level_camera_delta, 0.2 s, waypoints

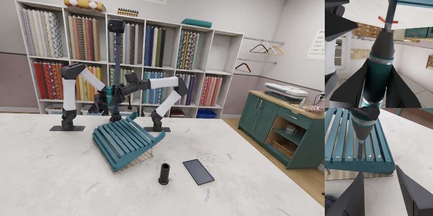R -337 413 858, 39 40 -83, -75 -39 -54, 62. L -280 336 819, -78 29 -55, 55 -6 -83, 37. Camera 556, 4 37 93, 99 -11 0

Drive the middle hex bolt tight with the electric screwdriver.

R500500500500500500499 L500501500500500500490
